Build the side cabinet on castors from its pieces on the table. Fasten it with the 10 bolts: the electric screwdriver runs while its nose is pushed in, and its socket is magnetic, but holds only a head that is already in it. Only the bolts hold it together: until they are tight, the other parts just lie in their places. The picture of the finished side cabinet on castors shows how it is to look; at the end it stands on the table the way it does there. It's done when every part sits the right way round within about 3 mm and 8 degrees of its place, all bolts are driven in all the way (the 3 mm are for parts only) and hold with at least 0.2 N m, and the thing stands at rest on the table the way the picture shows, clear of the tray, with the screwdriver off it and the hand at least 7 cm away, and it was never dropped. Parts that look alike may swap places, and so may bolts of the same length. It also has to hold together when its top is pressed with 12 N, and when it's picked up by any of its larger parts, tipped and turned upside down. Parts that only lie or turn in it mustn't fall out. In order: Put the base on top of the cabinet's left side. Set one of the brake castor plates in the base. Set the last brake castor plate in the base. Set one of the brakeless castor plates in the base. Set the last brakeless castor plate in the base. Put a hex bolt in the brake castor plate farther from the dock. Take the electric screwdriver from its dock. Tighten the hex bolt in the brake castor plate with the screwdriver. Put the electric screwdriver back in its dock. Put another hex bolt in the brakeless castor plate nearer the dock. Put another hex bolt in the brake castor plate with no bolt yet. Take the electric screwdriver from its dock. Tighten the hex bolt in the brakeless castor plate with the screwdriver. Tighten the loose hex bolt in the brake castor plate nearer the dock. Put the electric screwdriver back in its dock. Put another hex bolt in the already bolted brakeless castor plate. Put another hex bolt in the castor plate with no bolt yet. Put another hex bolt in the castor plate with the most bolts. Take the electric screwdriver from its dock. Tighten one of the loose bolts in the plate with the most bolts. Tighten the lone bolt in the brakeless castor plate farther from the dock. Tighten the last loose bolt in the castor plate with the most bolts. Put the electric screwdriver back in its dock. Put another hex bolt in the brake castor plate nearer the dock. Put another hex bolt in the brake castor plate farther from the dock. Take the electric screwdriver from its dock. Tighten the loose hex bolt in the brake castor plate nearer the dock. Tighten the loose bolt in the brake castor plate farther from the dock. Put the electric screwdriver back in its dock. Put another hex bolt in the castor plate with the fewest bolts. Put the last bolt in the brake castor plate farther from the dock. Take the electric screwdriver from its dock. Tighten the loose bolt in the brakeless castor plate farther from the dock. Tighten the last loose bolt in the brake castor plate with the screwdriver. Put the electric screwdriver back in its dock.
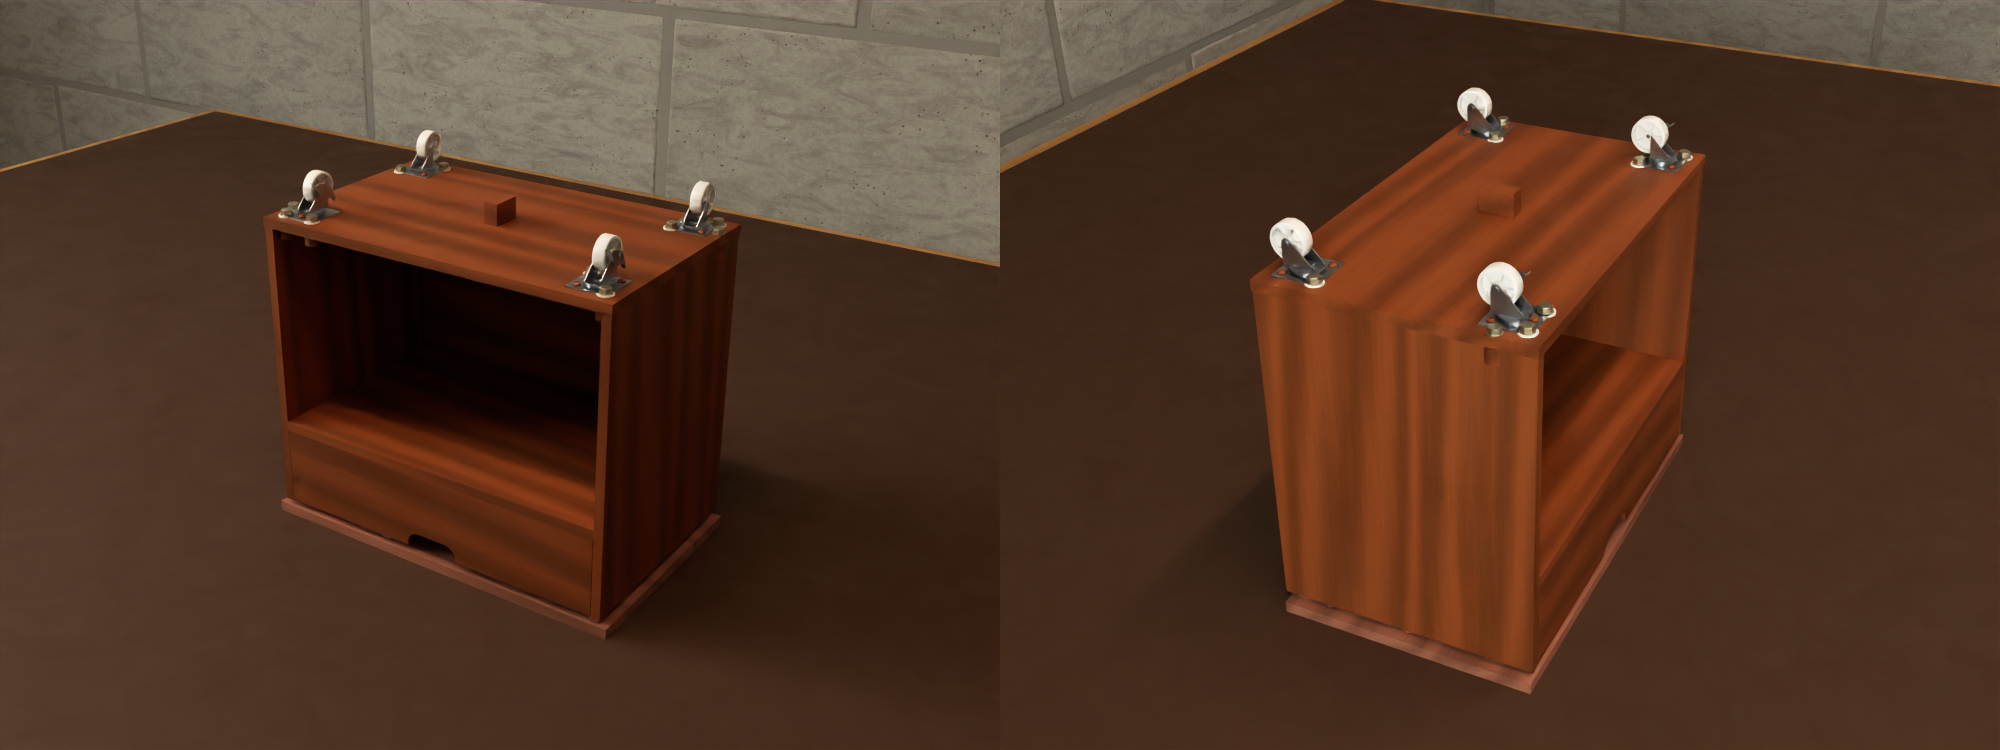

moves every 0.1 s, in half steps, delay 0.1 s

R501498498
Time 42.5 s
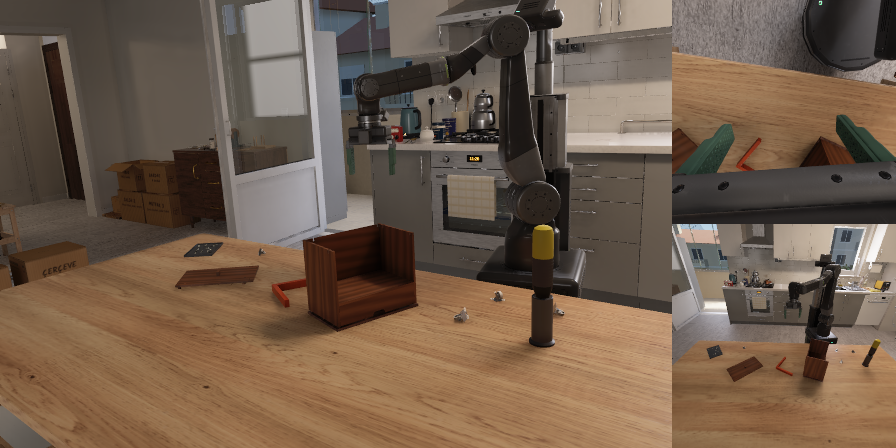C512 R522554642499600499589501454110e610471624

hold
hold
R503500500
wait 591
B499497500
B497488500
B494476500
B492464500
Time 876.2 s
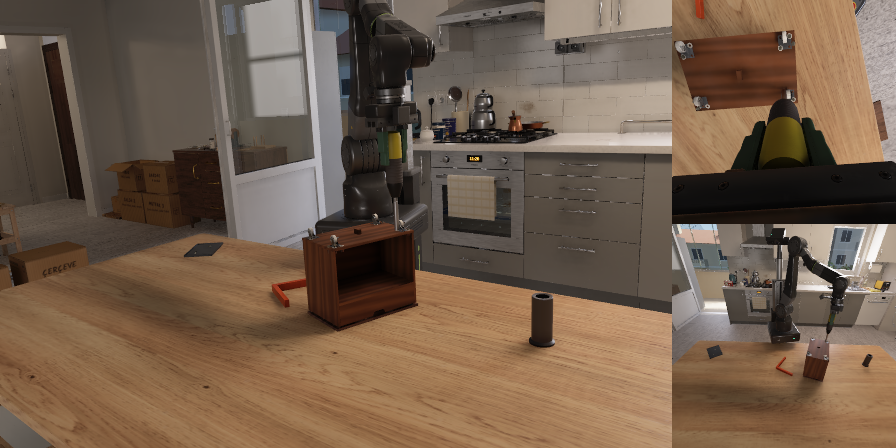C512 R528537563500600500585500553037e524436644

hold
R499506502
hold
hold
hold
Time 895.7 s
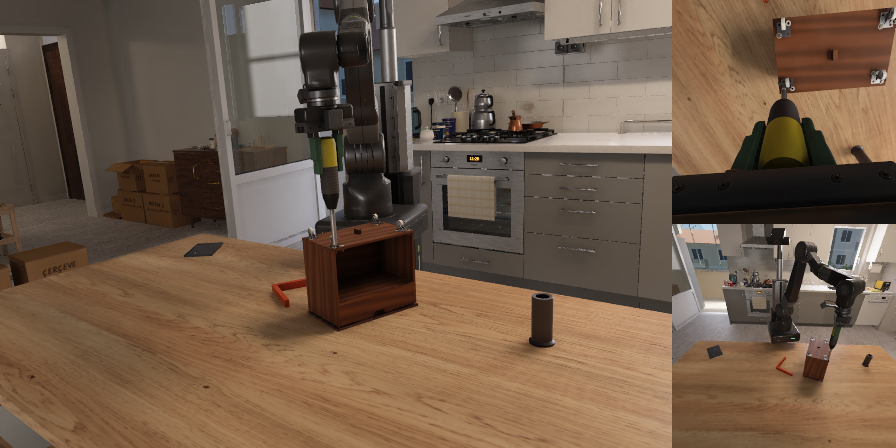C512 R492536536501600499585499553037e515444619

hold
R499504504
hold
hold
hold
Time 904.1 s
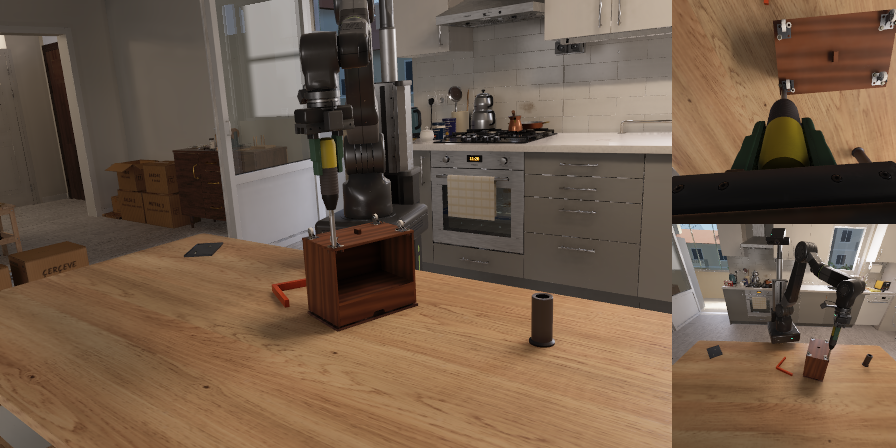C512 R492536536500600500585500553037e515444618

R500504503
hold
hold
hold
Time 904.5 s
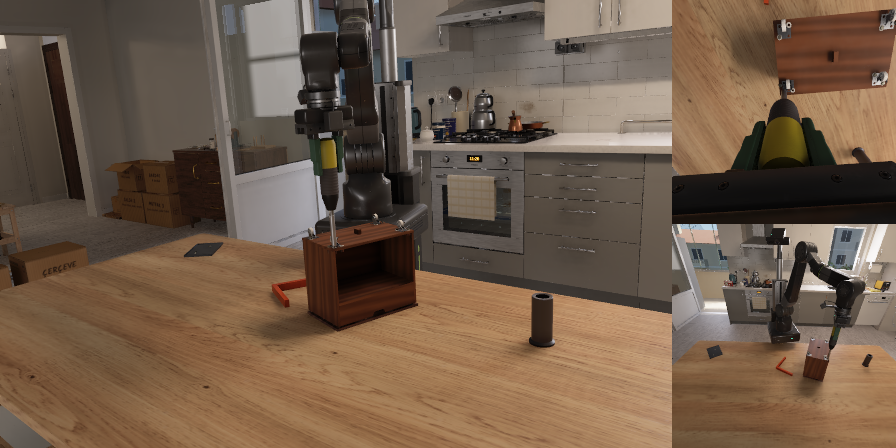C512 R492536536500600500585500553037e515444618

hold
hold
hold
hold
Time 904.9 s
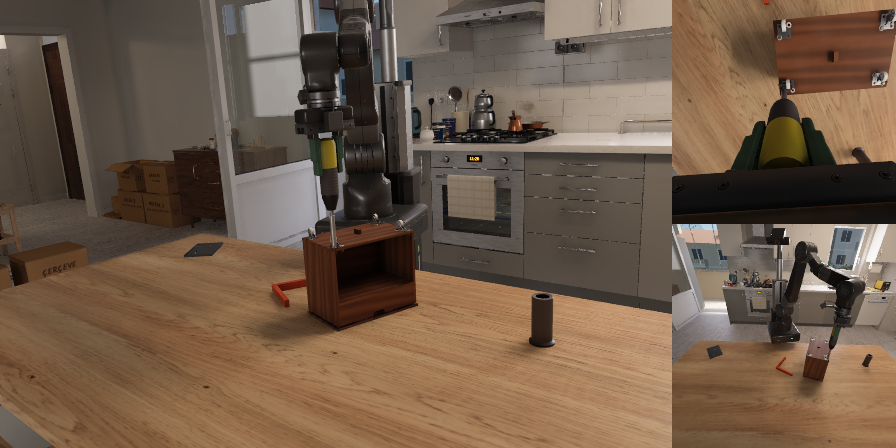C512 R492536536500600500585500553037e515444618

hold
R500504503
hold
hold
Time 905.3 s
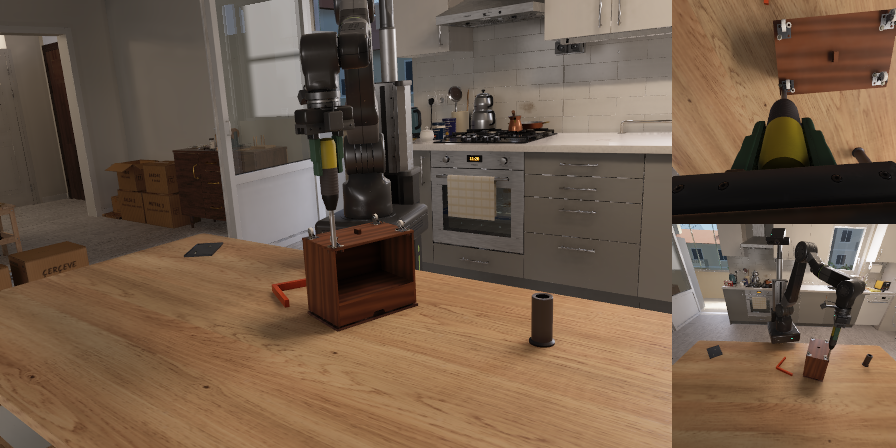C512 R492537536500600500585500553037e515444618

hold
hold
hold
hold
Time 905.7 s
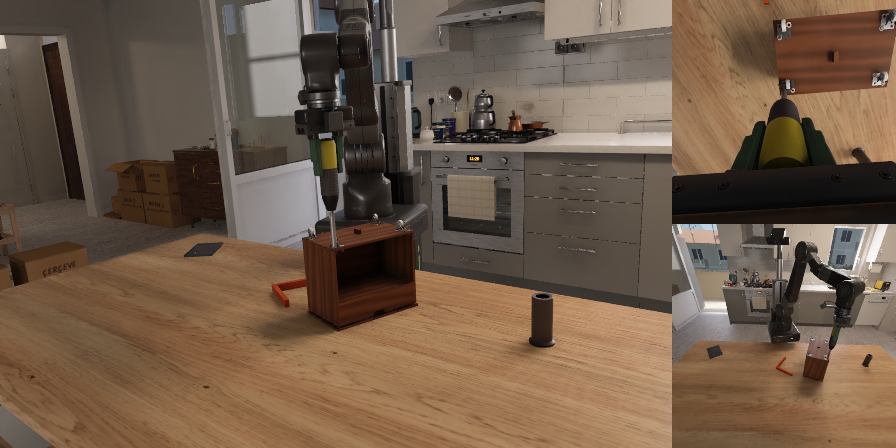C512 R492537536500600500585500553037e515444618

hold
hold
R499504502
hold
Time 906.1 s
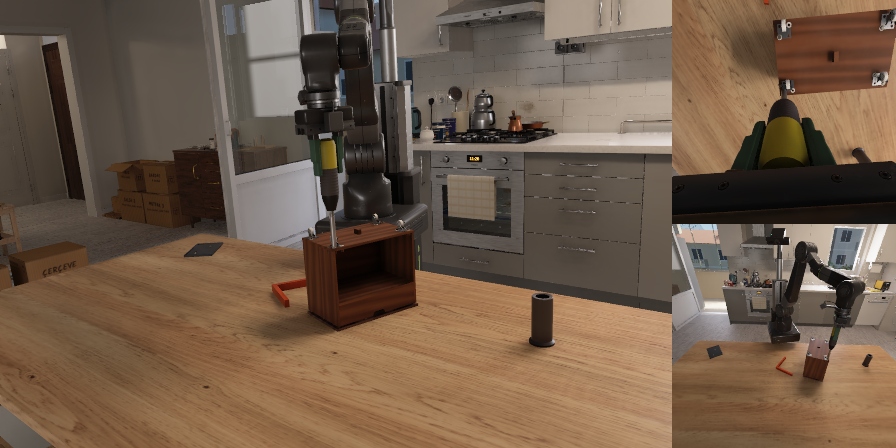C512 R492537536500600500585500553037e515444618

hold
hold
R500502503
hold
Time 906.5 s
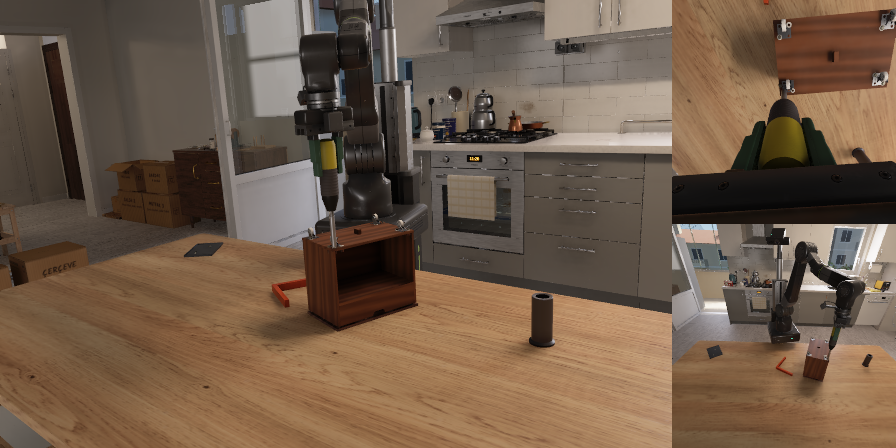C512 R492537536501600500585500553037e515444618

hold
hold
hold
hold
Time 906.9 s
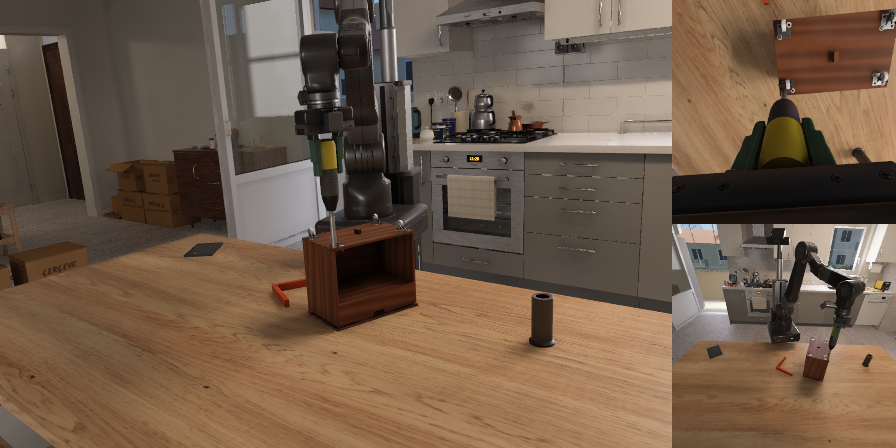C512 R492537536500600500585500553037e515444618

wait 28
R500500503
R500498503
R499498502
R499496502
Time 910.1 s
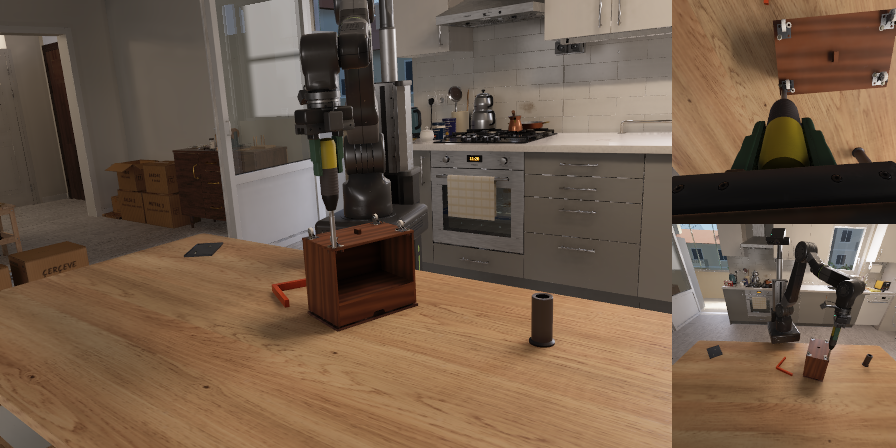C512 R492536536500600500585500553037e515444618

hold
R500494503
R500492503
R500490503
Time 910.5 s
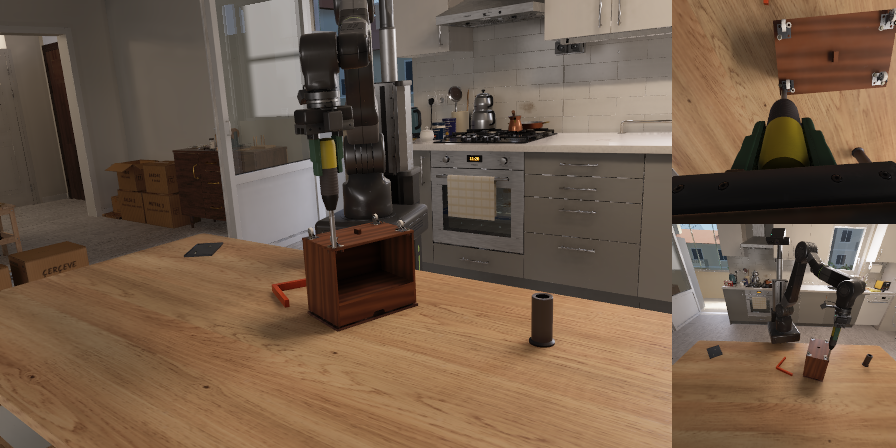C512 R492536536501600500585500553037e515444618

hold
hold
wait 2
R500498503
R500502503
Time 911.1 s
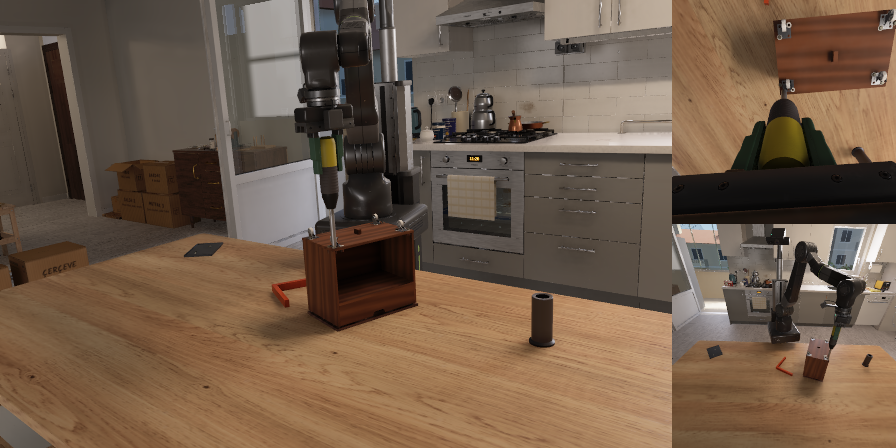C512 R492536536500600500585500553037e515444619

R500504503
R500506503
R499506504
hold
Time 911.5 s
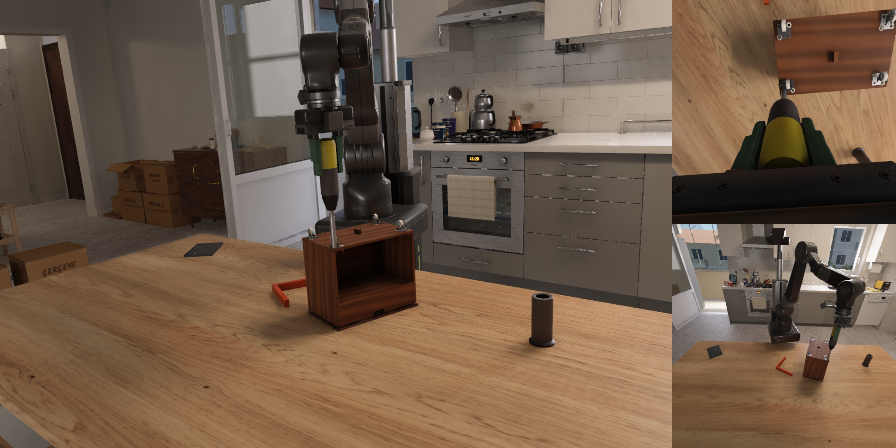C512 R492537536500600500585500553037e515444618

R500504503
hold
hold
hold
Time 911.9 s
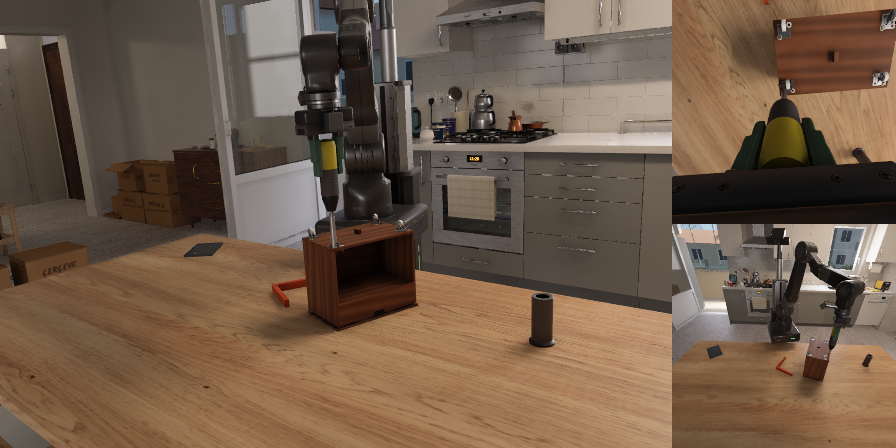C512 R492537536500600499585500553037e515444618

R500504503
hold
hold
R499504502
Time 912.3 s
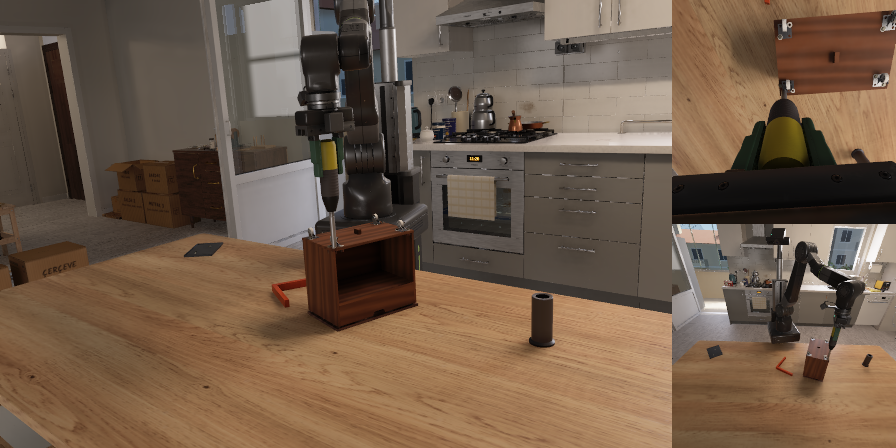C512 R492537536500600500585500553037e515444618

hold
hold
R500504503
hold
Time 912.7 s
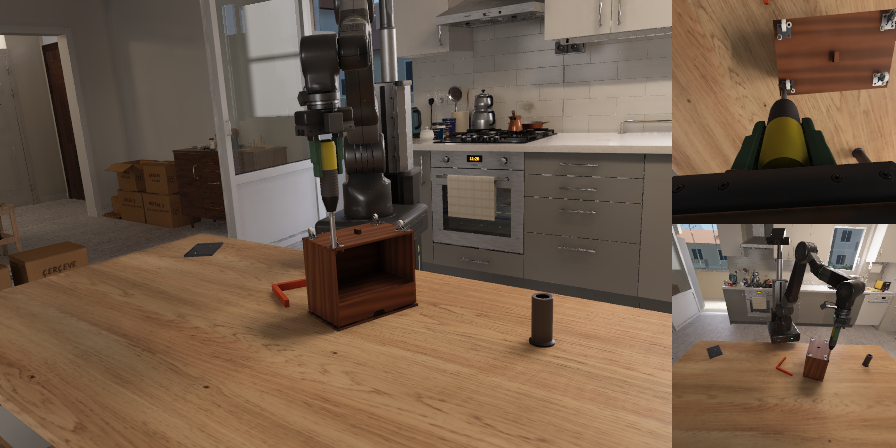C512 R492537536500600500585500553037e515444618

hold
hold
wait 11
R500500503
R500498503
